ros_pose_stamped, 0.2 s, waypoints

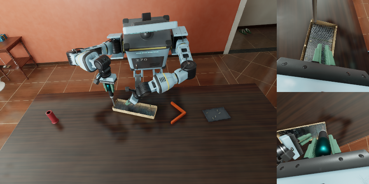R 494 -261 200, 1 0 -100, -27 -96 0, 34. L 482 -165 54, -18 -62 -76, -95 31 -2, 9. Base. Camera 1240 -22 887, -72 -5 -69, 0 100 -8
right_pose: {position: {x: 0.4935, y: -0.2609, z: 0.2003}, orientation: {x: -0.991, y: 0.135, z: -0.005, w: 0.000}}
right_gripper: {position: 0.0341}
left_pose: {position: {x: 0.4818, y: -0.1648, z: 0.0542}, orientation: {x: 0.549, y: -0.762, z: 0.212, w: 0.272}}
left_gripper: {position: 0.0095}
base: {forward: 0.0000, left: 0.0000, turn_left: 0.000}

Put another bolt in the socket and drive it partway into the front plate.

right_pose: {position: {x: 0.4894, y: -0.2507, z: 0.2238}, orientation: {x: -0.991, y: 0.135, z: -0.004, w: 0.000}}
right_gripper: {position: 0.0197}
left_pose: {position: {x: 0.4807, y: -0.1199, z: 0.0606}, orientation: {x: 0.535, y: -0.797, z: 0.177, w: 0.219}}
left_gripper: {position: 0.0097}
